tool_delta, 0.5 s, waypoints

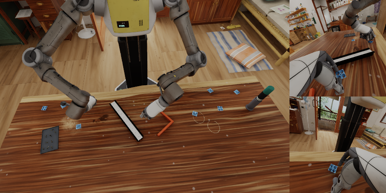R -388 833 496, -32 93 15, 45 1 89, 24, tips 15 23 122, 17 79 124, 7 47 80, -11 43 72. L -9 787 417, -25 94 25, 72 1 69, 11, tips 17 -31 122, 18 -70 123, 7 -48 72, -11 -45 63. Base. Camera 869, -2 83 56, 100 2 0

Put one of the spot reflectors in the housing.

R500500500500500500501t500501501i500500500m500500500r500500500 L515401526499499508489t500497499i500503499m500500500r499501500 B500500500
